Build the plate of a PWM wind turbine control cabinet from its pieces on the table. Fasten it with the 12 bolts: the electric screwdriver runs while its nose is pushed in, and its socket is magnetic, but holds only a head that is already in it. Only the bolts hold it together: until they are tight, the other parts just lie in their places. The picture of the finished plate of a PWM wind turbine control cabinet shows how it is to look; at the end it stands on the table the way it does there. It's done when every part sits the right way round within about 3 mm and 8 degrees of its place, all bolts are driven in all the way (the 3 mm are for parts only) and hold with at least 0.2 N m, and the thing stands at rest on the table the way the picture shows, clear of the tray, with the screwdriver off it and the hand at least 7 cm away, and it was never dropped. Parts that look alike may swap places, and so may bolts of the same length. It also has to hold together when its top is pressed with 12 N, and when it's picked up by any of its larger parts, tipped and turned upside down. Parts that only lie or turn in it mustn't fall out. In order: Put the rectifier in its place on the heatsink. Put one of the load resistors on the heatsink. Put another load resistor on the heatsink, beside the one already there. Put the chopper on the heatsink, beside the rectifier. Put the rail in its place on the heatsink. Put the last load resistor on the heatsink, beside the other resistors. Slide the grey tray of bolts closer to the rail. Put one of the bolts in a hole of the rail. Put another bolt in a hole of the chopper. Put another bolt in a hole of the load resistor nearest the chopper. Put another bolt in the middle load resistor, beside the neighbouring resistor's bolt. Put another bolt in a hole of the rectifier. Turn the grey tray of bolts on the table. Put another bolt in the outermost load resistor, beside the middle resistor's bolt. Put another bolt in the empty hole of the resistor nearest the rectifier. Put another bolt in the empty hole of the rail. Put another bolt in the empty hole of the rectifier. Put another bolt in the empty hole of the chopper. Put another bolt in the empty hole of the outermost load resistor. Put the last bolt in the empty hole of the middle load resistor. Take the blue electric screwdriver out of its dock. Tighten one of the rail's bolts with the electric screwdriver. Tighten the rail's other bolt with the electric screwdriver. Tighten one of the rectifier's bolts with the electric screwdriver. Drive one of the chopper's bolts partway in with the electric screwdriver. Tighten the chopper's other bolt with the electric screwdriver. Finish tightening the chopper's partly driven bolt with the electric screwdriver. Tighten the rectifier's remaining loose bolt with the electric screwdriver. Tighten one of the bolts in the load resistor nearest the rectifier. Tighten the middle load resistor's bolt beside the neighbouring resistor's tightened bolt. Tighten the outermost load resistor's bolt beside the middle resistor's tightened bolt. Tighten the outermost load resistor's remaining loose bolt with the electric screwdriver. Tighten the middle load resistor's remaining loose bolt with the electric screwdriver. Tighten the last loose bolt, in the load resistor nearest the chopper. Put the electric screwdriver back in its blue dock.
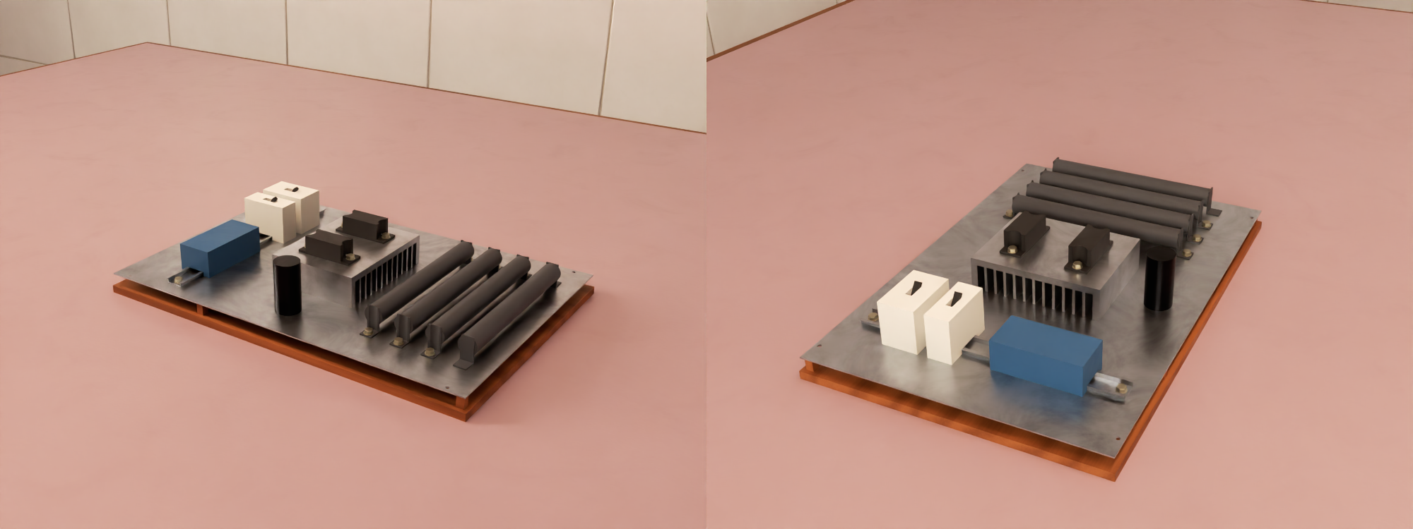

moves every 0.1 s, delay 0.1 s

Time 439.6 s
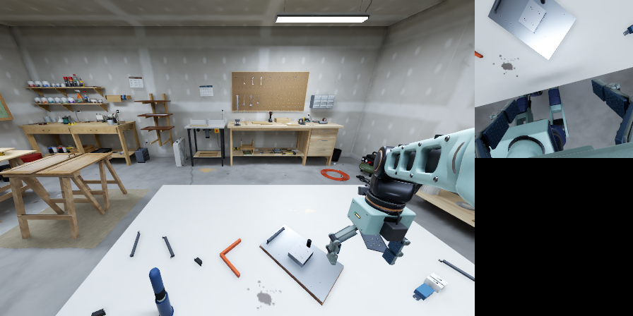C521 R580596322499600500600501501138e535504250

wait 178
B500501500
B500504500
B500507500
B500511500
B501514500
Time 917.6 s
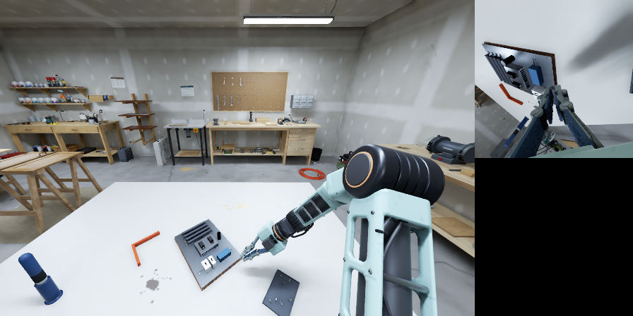C521 R507649365436577509564559450006e559526307

R483501510509488491500
R484501510509487490500
R484500510508487490500
R484500510507487490500
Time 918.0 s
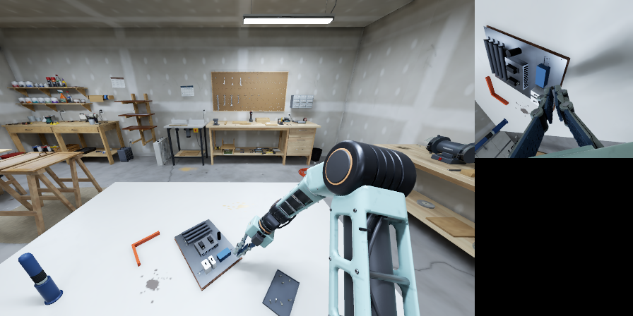C521 R500650369446584508580554473006e551524308

R484501510507487491500
R484501509507486491500
R483500509507486490500
R484500510506486490500
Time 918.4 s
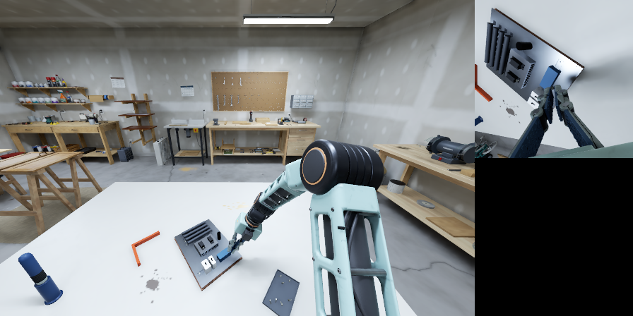C521 R491650374458591507591542499006e538524310

R484500511505485491500
R484500511505485491500
R484500510505486490500
R484500509505485490500
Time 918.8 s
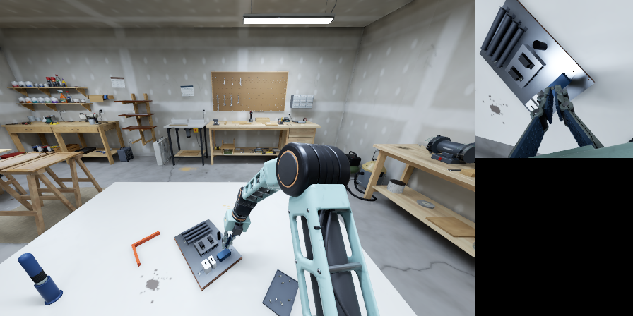C521 R485650378469595506593530520006e531525312

R484501510504485491500
R485501510503485491500
R484500510503485491500
R484501510502485491500
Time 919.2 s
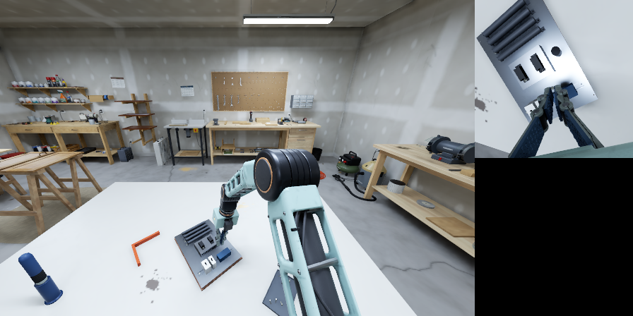C521 R478650382481598505589515543006e520528314

R484502509502486491500
R487503508501488493500
R491503506501491495500
R494504504501494497500
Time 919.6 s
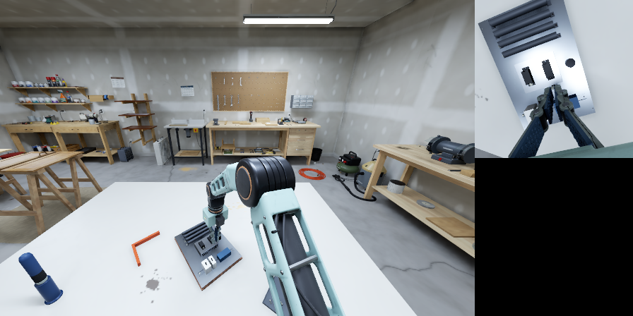C521 R472651386492600505580504560006e512534317

R496504502501497498500
R498503501
hold
hold
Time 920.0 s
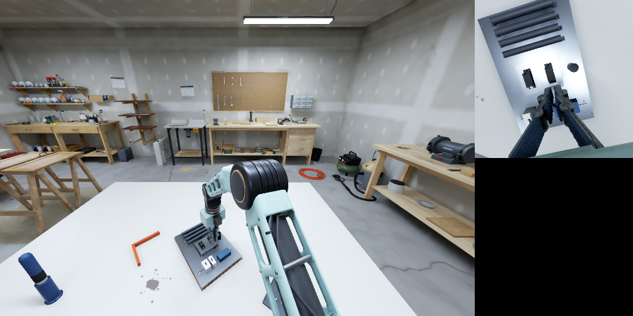C521 R470652387494600505577501564006e509536318

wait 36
R500501501
R499503501
R499506502
R499508503
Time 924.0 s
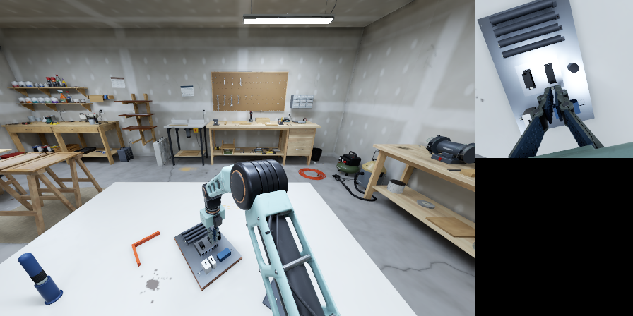C521 R470653387494600505577501564006e509536319

R499508503
R499507502
R499505500
R500503500
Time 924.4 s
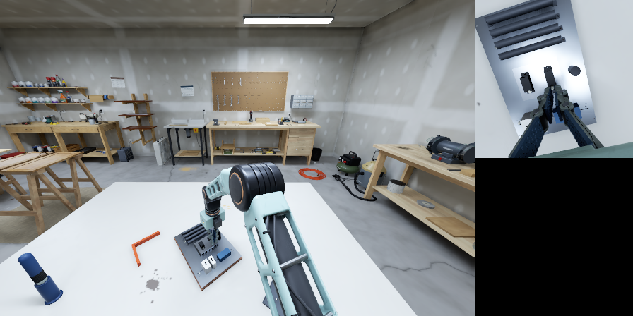C521 R470656388494600505577501564006e508539320

R500501500
hold
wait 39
R500501500
hold
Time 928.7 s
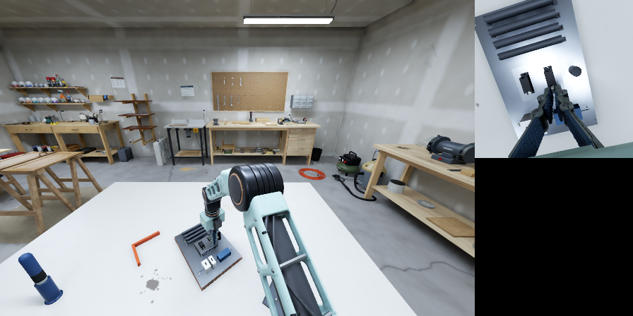C521 R470657388494600505577501564006e508539320

R500501500
R500501500
hold
R500501500
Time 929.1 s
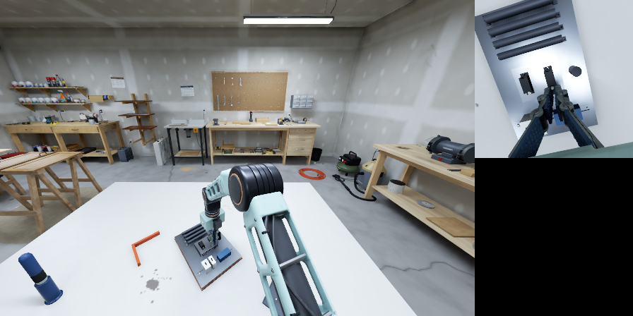C521 R470657388494600505577501564006e508539321

R500502500
hold
hold
R500501500
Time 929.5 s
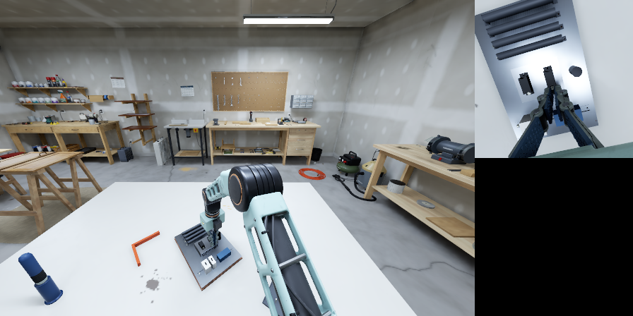C521 R470658388494600505577501564006e508539321

hold
R500501500
R500501500
hold
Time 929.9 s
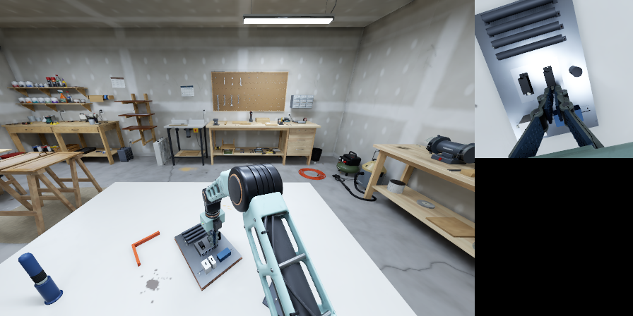C521 R470658388494600505577501564006e508539321

R500501500
R500502500
hold
R500500500
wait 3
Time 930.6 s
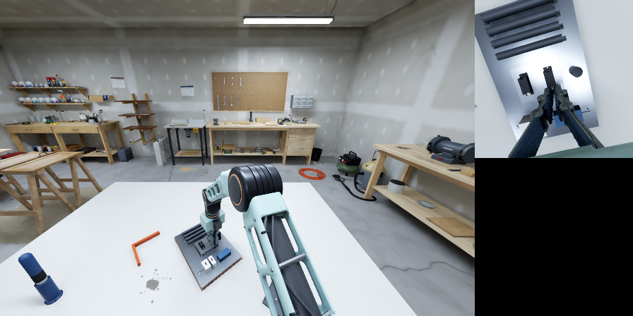C521 R470659388494600505577501564006e508540321

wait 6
R500501500
R501502500500499501500
R501503501
R500502501499500501500
hold
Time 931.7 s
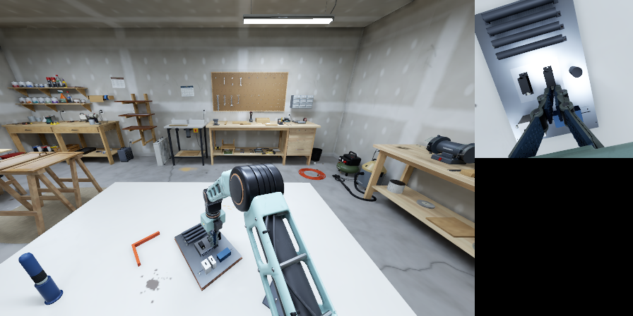C521 R470659389493600506577502564006e508540321

R499502499
R500502499
hold
R501501500
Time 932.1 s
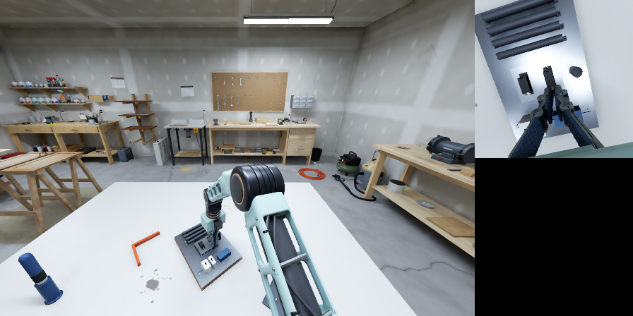C521 R470659389493600505577502564006e509540322

R501502501
R500502501
R499502501
hold
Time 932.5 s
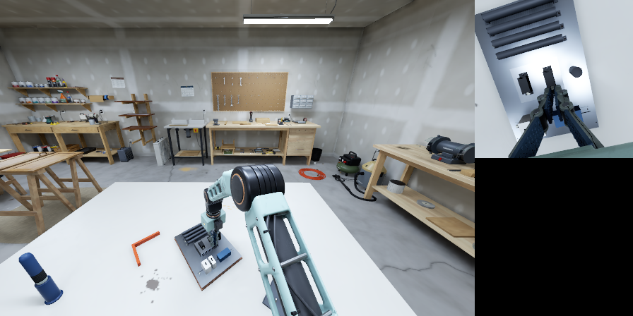C521 R470659389493600505577503564006e509540322

R500501500
hold
R500502500
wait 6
R500502500500500500514
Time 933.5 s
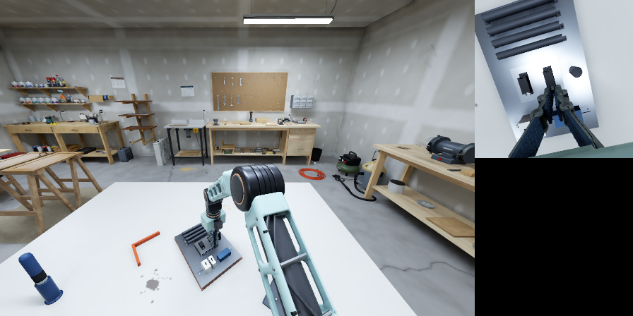C521 R470659389493600505577502564006e509540322

R500501500500500500503
R500501500500500499507
hold
hold
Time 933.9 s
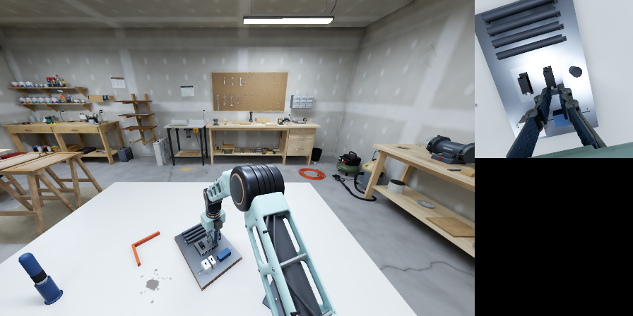C521 R470659389493600505577502564019e509540321

hold
hold
hold
hold
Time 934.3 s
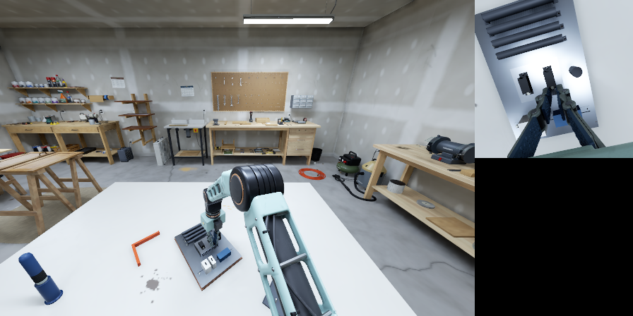C521 R470659389493600505577502564013e508540321

hold
hold
hold
hold
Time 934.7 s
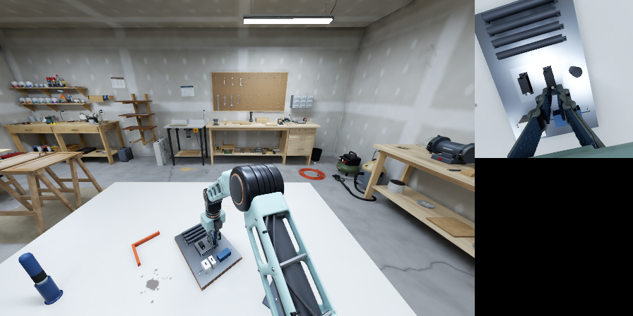C521 R470659389493600505577502564013e508540321

hold
hold
hold
hold
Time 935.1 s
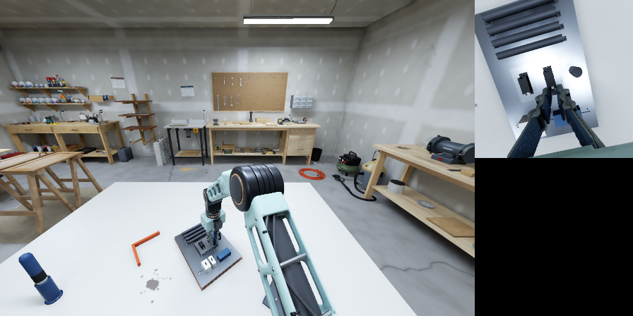C521 R470659389493600505577502564013e508540321

hold
hold
hold
hold
